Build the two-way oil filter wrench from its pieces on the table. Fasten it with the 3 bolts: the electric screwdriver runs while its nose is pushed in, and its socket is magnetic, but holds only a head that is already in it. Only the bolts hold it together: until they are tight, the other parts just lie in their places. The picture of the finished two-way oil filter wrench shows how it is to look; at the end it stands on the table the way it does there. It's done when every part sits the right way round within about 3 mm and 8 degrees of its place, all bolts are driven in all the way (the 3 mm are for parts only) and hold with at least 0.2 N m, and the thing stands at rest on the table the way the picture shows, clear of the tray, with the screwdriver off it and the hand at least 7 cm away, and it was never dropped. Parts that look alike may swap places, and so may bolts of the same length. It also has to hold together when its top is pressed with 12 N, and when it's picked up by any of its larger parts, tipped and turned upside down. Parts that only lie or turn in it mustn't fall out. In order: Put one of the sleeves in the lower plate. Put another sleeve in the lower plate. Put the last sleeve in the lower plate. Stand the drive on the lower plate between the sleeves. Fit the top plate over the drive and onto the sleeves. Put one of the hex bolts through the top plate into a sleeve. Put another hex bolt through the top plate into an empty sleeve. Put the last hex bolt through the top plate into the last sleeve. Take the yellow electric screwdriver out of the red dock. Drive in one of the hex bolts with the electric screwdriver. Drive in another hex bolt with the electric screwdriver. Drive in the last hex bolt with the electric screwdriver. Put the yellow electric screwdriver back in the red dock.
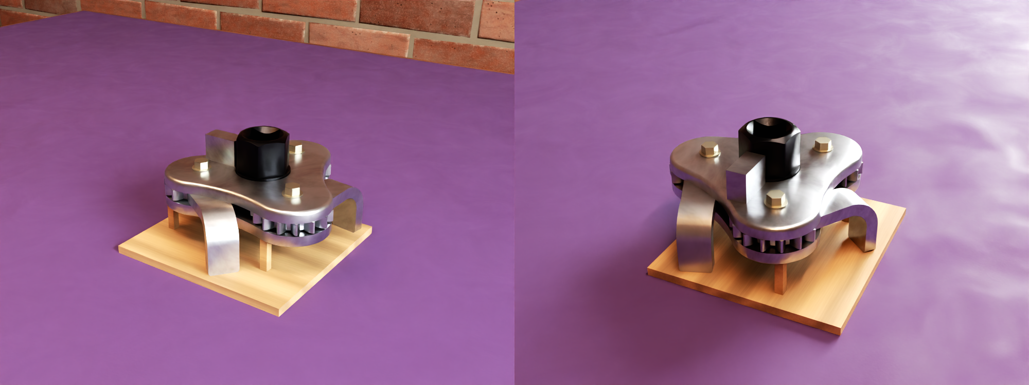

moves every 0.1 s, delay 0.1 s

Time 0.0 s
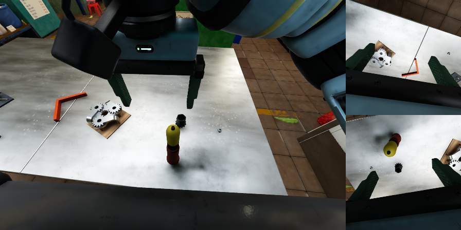C555 R494544288500600500400500504110e564520295 L402538274500600501400500504110e367496206

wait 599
R501500500500500500492
R507505503e510499499
R515512506500500500482e522497498 Le500500500
R524519509e534493496
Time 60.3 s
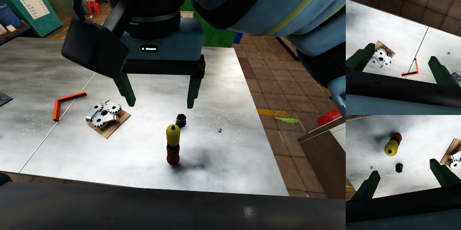C555 R497546289500600500400500504089e568519295 L402537274500600501400500504110e367495206

R530524511500500500485e542489492
R535530512e546491489
R538531513500500500484e544501489
R538531514
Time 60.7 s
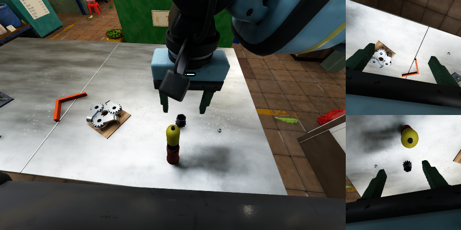C555 R511559295500600500400500504059e587518291 L402538274500600501400500504110e367496206

R536534513500500500486
R535534513
R535535513500500500495
R534537512e530520486
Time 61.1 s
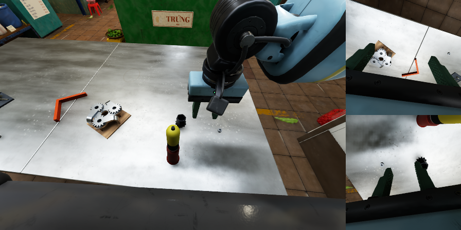C555 R527574300500600500400500504040e603528287 L402538274500600501400500504110e367496206

R533538512
R533538512
R532539511
R530536510
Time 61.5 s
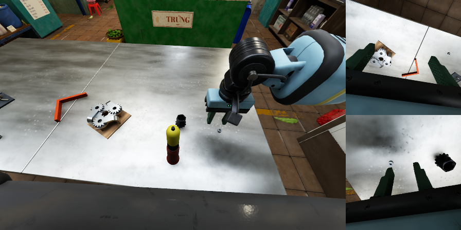C555 R541592306500600500400500504040e614538280 L402538274500600501400500504110e367496206

R527533510
R520529508
R512524504
R506514502
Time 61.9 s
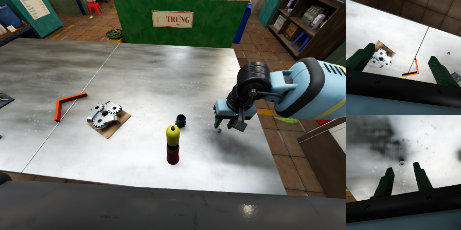C555 R550605309500600500400500504040e619544275 L402538274500600501400500504110e367496206

hold
hold
hold
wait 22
R500503500500500500495
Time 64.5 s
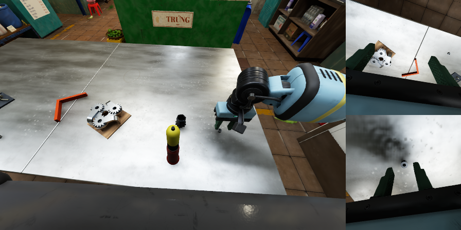C555 R551606309500600500400500504040e620545275 L402538274500600501400500504110e367496206

R499508501
R499512501500500500492
R499513501499500500495
R500512502500500500494
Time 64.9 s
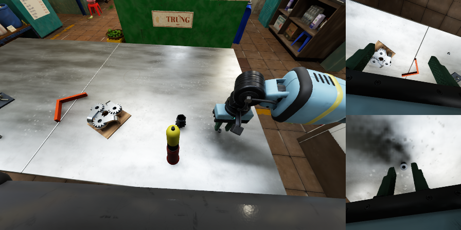C555 R550610309500600499400500504030e619547275 L402538274500600501400500504110e367496206

R500510502
R500508501500500499496
hold
R500501500500500500492
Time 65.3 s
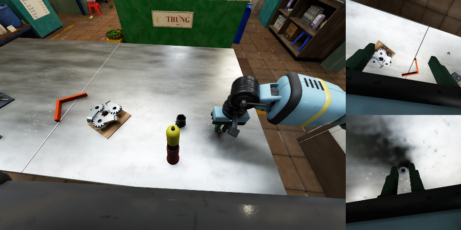C555 R550613310501600500400501504022e618549276 L402538274500600501400500504110e367496206

hold
R500500500500500500493
hold
hold
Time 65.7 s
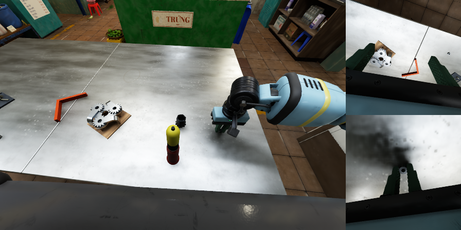C555 R550613310501600500400501504016e618549276 L402538274500600501400500504110e367496206

hold
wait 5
Re501524496
hold
hold
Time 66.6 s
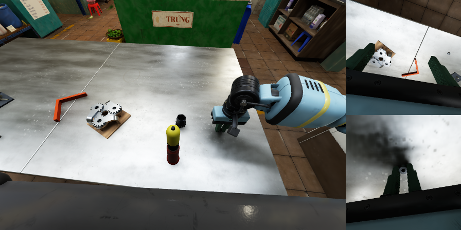C555 R550612310500600500400500504016e618551275 L402537274500600501400500504110e367495206

hold
hold
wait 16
R500499500
R500492500
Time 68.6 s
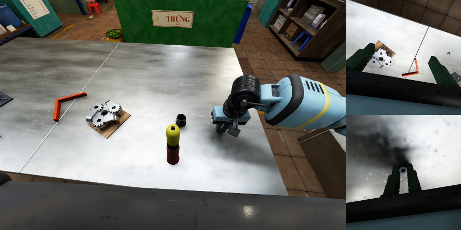C555 R550612310501600500400501504016e618553274 L402537274500600501400500504110e367495206

R500483500
R500473500
R500466500
R500461500
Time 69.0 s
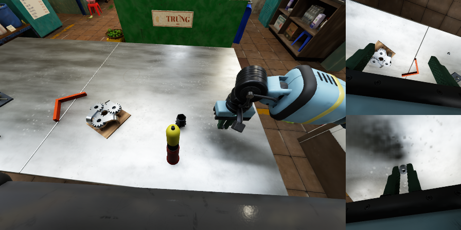C555 R550601310501600500400501504016e619549275 L402537274500600501400500504110e367495206

R500457500
R500459500
R500463500
R500470500
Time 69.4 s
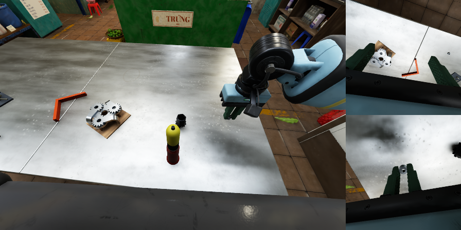C555 R550584310501600500400501504016e618541276 L402537274500600501400499504110e367495206

R500476500e499485501
R500486500
hold
hold
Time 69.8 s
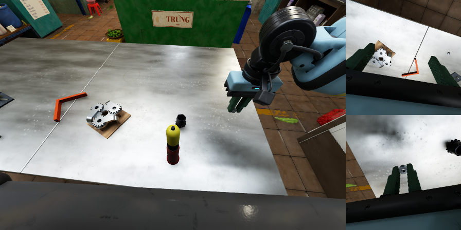C555 R550578310501600500400501504016e618538277 L402538274500600501400500504110e367496206

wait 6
B500501500
B500503500
B500505500
B500508500
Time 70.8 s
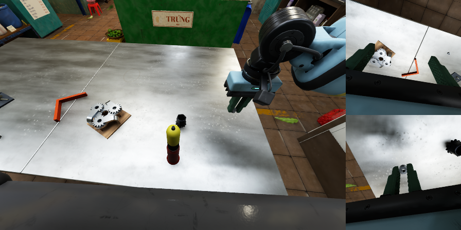C555 R550578310501600500400501504016e617538277 L401538274499600501400499504110e366496206

B500510500
B500512500
B500514500
B500516500
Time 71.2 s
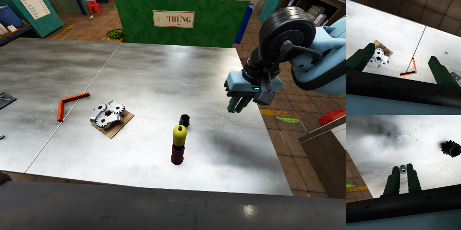C555 R550578310501600500400501504016e618538277 L402538274499600501400499504110e367496206

B499518500
B499520500
B500522500
B500524500
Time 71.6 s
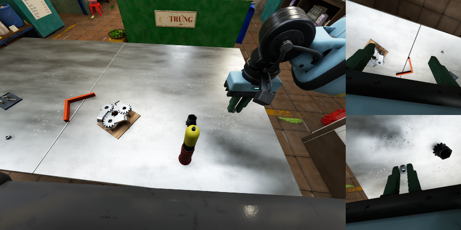C555 R550578310501600500400501504016e617538277 L402538274499600501400499504110e365496206

B500526500
B500528500
B500530500
B499531500
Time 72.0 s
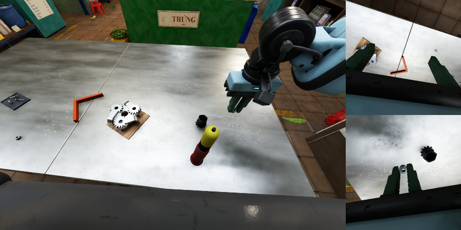C555 R550578310501600500400501504016e616538277 L401538274499600501400499504110e365496206

B499532500
B499533500
B500535500
B500536500
